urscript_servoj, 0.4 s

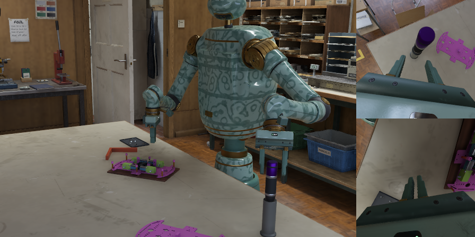R joints 23 19 -39 113 87 -148 145, 363 -133 80, 0 -1 -100, 62 79 -1, 10. L joints -18 50 36 104 63 -93 66, 350 658 181, 35 41 -84, 76 -64 0, 52. Torso joints 365. Base. Camera 1201 1593 626, -48 -85 -23, -87 49 1
servoj([0.3944, 0.3275, -0.6839, 1.9695, 1.5174, -2.5790, 2.5312]) # right
rq_move(232) # right
servoj([-0.3056, 0.8733, 0.6360, 1.8088, 1.1001, -1.6216, 1.1504]) # left
rq_move(133) # left
set_torso([0.365])
set_base([0.000, 0.000, 0.0000])

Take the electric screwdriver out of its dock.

servoj([0.3950, 0.3267, -0.6842, 1.9681, 1.5172, -2.5791, 2.5309]) # right
servoj([-0.2801, 0.8875, 0.6105, 1.7672, 1.0914, -1.5961, 1.1308]) # left
